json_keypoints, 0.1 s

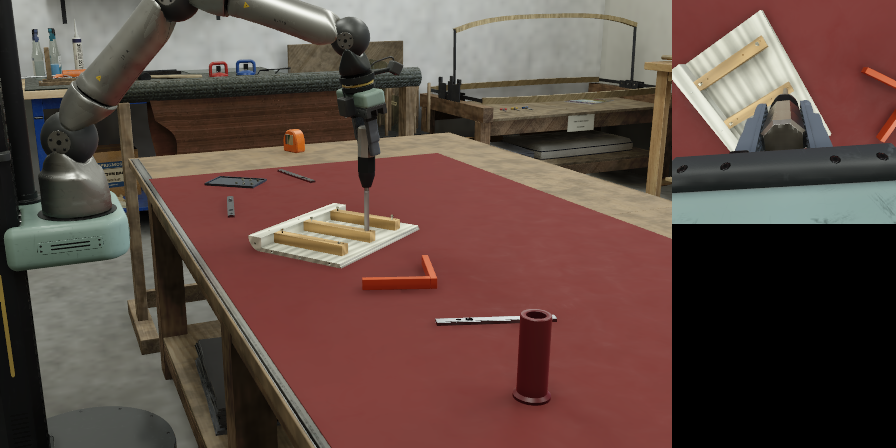R 600 -304 204, 18 3 -98, 15 -99 0, 33. Base. Camera -24 -1748 496, 34 90 -28, 93 -36 -2
{"arm": {"points": [577.7, -307.2, 322.2, 595.8, -277.6, 204.3, 603.5, -330.4, 204.3]}, "base": [0.0, 0.0, 0.000]}

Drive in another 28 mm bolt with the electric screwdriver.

{"arm": {"points": [578.5, -307.0, 316.3, 598.0, -293.4, 198.2, 601.1, -314.6, 198.2]}}
